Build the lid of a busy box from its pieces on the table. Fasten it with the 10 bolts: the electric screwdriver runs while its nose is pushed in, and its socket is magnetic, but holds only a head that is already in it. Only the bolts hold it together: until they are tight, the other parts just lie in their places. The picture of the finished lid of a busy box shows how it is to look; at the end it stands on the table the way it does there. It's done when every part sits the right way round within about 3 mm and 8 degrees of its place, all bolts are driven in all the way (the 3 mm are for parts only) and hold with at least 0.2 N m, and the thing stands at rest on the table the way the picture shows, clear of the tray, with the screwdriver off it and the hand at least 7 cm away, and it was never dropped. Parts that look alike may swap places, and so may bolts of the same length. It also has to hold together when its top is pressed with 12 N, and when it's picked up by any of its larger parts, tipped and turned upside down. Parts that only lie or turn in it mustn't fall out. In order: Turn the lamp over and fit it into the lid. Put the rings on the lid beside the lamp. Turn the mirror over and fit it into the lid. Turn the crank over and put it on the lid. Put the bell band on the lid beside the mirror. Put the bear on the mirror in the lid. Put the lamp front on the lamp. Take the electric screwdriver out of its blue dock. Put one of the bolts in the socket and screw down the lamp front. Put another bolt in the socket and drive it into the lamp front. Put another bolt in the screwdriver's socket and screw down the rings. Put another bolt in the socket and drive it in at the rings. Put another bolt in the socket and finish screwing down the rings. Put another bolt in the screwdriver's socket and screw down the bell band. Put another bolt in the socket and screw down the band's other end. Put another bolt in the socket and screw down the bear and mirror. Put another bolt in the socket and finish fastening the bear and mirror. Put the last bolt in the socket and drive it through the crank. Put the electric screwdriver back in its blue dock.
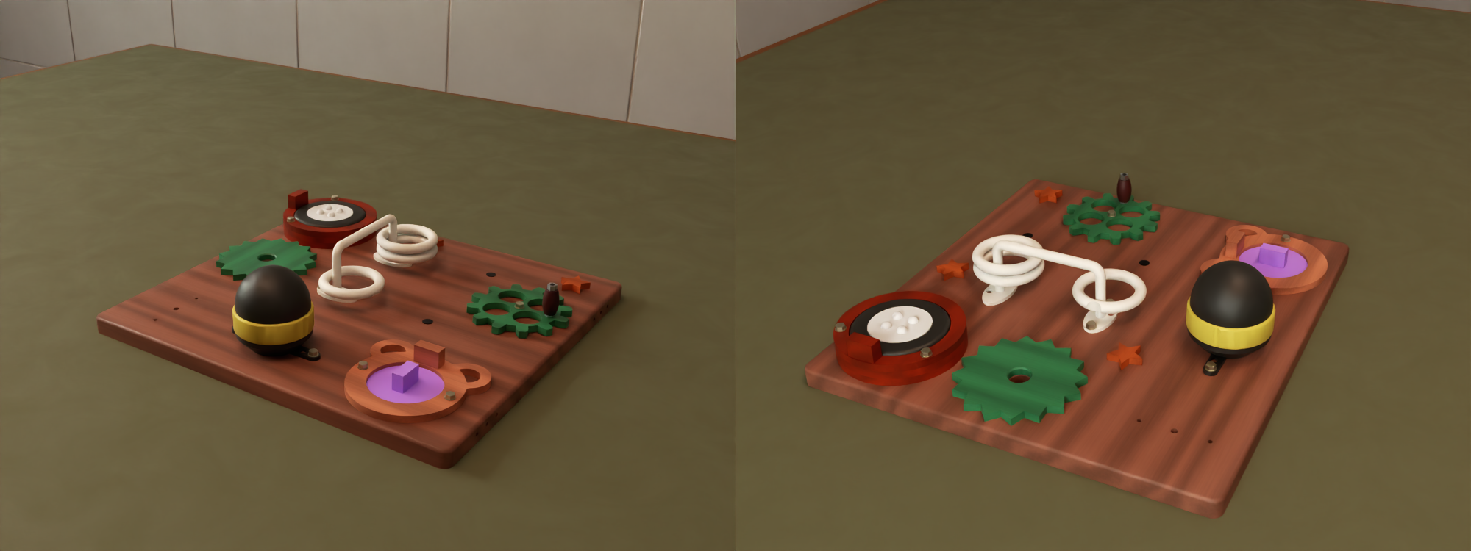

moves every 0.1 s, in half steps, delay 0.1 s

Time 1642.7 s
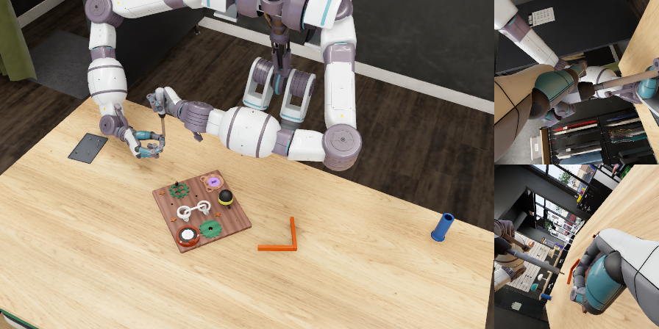C547 R443818571600492496496508400000t524550632i528564635m509555584e377750682 L426774570405532504500513401000t584382598i531458581m507455571e584756512

hold
hold
hold
hold
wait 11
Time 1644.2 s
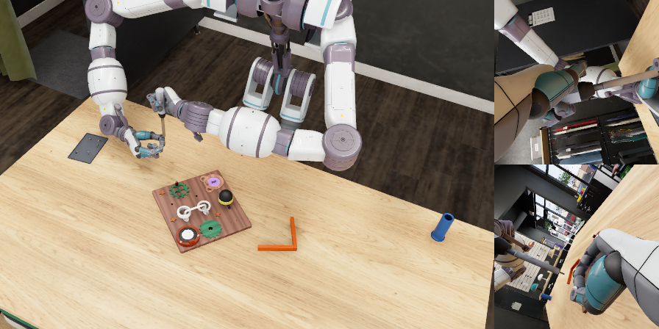C547 R443818571600492496496508400000t524550632i528564635m509555584e377750682 L426774570405532504500513401000t584382598i531458581m507455571e584756512

hold
hold
hold
hold
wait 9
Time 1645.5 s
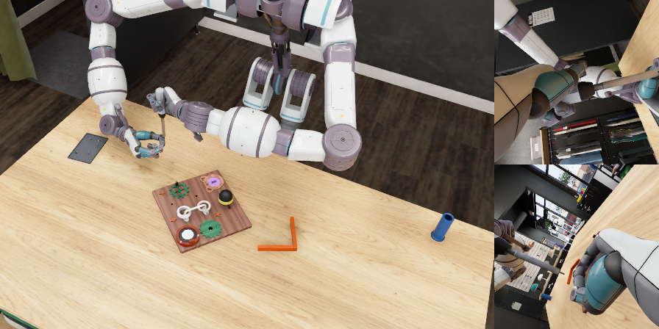C547 R443818571600492496496508400000t524550632i528564635m509555584e377750682 L426774570405532504500513401000t584382598i531458581m507455571e584756512

hold
hold
hold
hold
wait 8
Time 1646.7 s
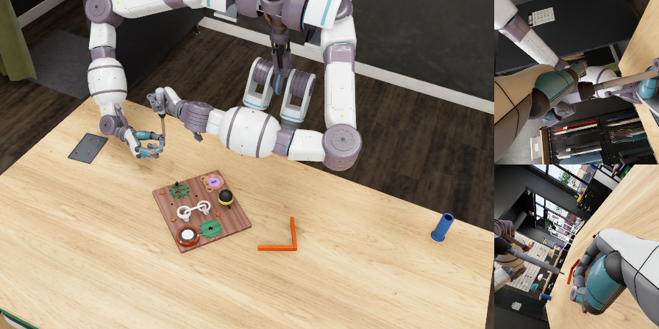C547 R443818571600492496496508400000t524550632i528564635m509555584e377750682 L426774570405532504500513401000t584382598i531458581m507455571e584756512

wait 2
R498502502 L504498496
R494504502 L510496488
R484508501500500502500 L523494471
R472508499500498502500 L536490453
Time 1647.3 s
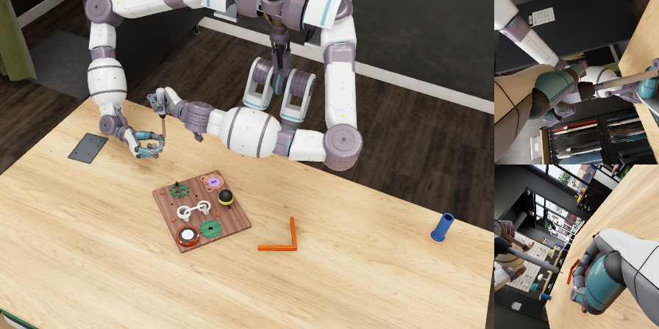C547 R442819571600492496496508400000t524550632i528564635m509555584e377750682 L428773569405532505500513401000t584382598i531458581m507455571e587756512

R464504501498490506500t501500500i500500499m500500501 L548494436500498498500
R462498505490480512500t500496501i499504500m500500503 L555504426500494498500
R460494511483474517500t500493501i499509500 L557516420500488500500
R455494514483470517500t500492501i499510500m500500503 L557528420500484500500
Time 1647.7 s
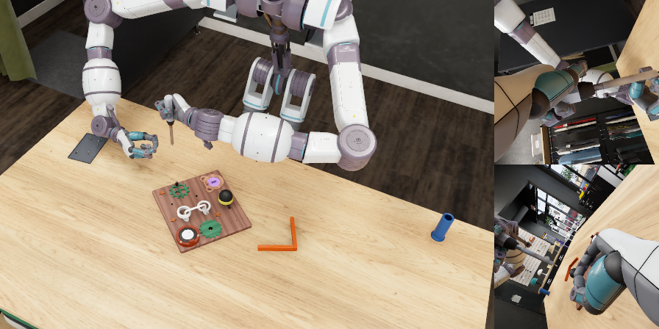C547 R435820572600499505505503400000t524548633i528567635m509555586e376749679 L438773555405532502503513401000t584382598i531458581m507455571e601757513

R453492514483470517500m500500503e493486466 L557534422500484498500
R451494514481468517500m500500506 L559534420500482498500
R451494514481468517500 L559534420500482498500
R451496514481468517500 L559536420500482498500
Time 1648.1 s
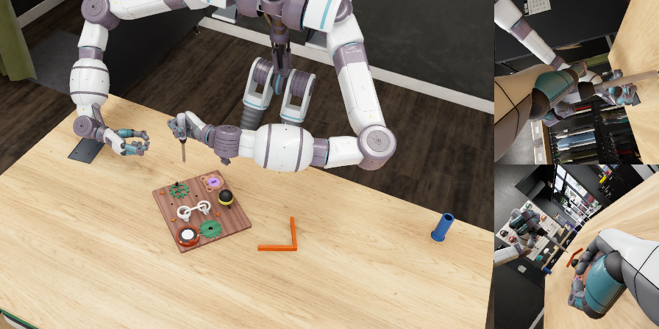C547 R425819576596513525526493404003t524542633i527575635m509554591e375747673 L450780538406532490515513402000t584382598i531458581m507455571e617760518

R453494514479470517500 L553534424500484500500
R453494514479470517500 L548538432500484500500
R453494514481468517500 L540546445500488498500
R455494514481468517500 L531552459500492498500
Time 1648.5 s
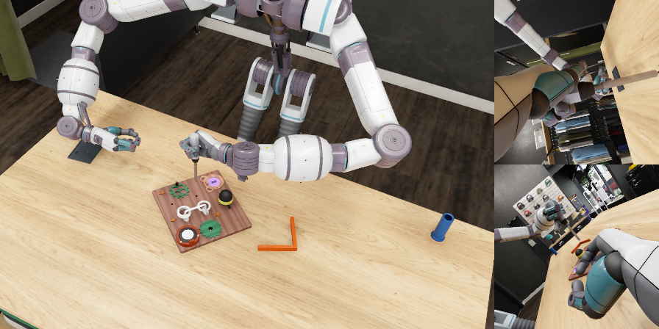C547 R415819580587529540546485413004t524541633i527575635m509555593e374746667 L460788523407532480525514404000t584382598i531458581m507455571e627763523

R455496514481468517500 L521558471500494498500
R455496516481468519500 L513558482
R455494518481468519500 L506548488
R457496519479468517500 L504540494
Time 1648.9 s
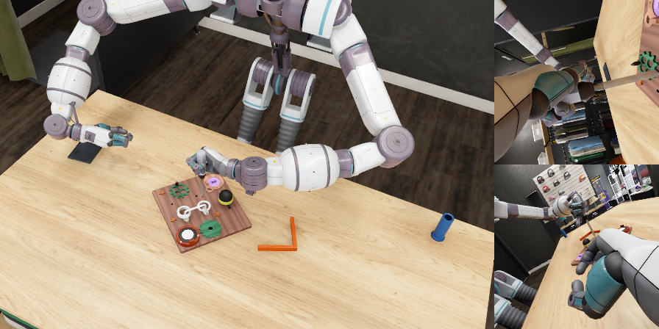C547 R407819583574543551563481425004t524541633i527575635m509555593e374744663 L464798518408533478528513405000t584382598i531458581m507455571e629768526

R457498519479468517500 L504530496
R457494519481468517500 L502518498
R455492520481470517500 L502510498
R455496520481470517500
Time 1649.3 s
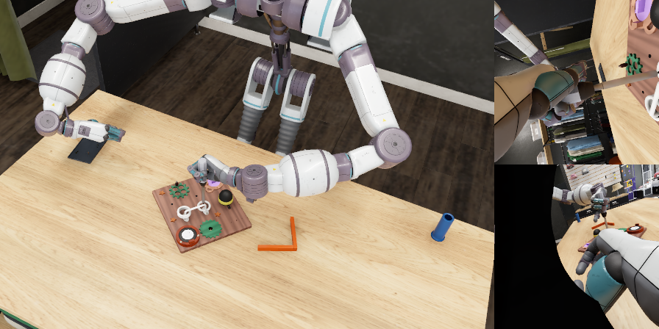C547 R396819588554561559581481445004t524541633i527575635m509555593e373741660 L465805516408532477528513405000t584382598i531458581m507455571e628771529

R455498520481468517500
R459498519481468517500
R459498519479468517500e494474504
R461502519479470517500
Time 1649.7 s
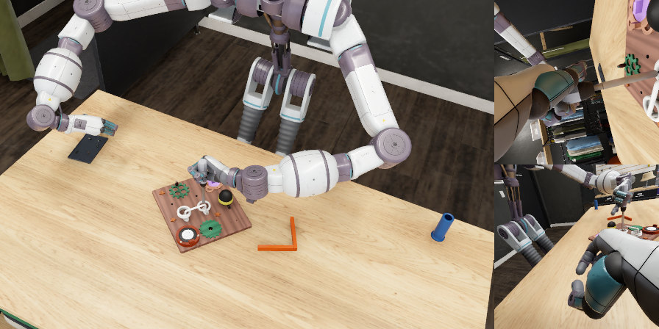C547 R387819592536572559592485463004t524541633i527575635m509555593e373738660 L465805516408533477528513405000t584382598i531458581m507455571e628771529

R463504519479470515500
R465508519480470511500
R465510519480470509500
R469514519480470509500
